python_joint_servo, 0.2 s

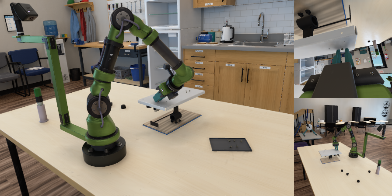R joints 36 16 -2 122 19 91 10, 304 -40 917, 15 76 -63, -98 19 -1, 15. Camera -481 -666 1258, 71 63 -32, 65 -76 -6
arm.servo_j([0.622, 0.281, -0.029, 2.131, 0.328, 1.589, 0.181])
arm.gripper.move(0.015)

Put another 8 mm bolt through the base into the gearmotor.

arm.servo_j([0.655, 0.322, -0.021, 2.121, 0.333, 1.652, 0.112])
arm.gripper.move(0.021)
